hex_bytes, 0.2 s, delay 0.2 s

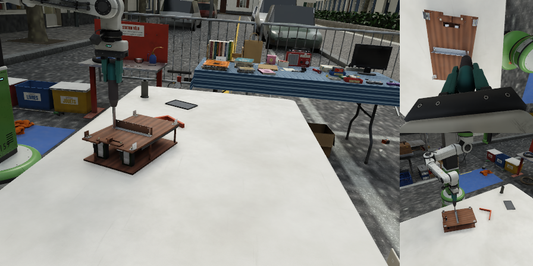R -273 247 1087, 0 100 0, -99 0 12, 32. Base. Camera 1266, 2 36 93, 100 -7 0

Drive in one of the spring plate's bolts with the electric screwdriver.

800800800800800800FFF800800800
